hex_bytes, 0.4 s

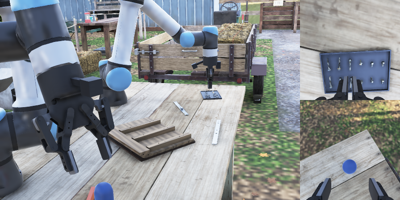R -116 247 504, 29 91 -30, -72 0 -70, 60. L 297 454 1710, -1 100 0, 8 0 100, 6. Camera 524, -1 30 96, 100 5 0

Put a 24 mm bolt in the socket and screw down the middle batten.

8007F9A168008008004C17FF800800800800800E88
